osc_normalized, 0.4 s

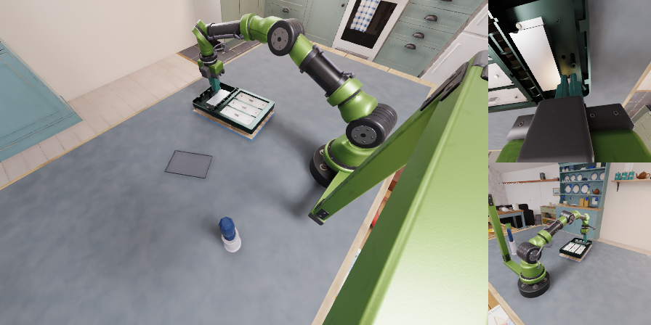R 595 3 61, 2 -11 -99, 99 15 0, 6. Camera 27 448 533, 36 -41 -84, -75 -67 0

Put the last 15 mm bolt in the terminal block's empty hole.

[-0.006, -0.001, -0.026, 0.000, 0.000, 0.000, 1.00]
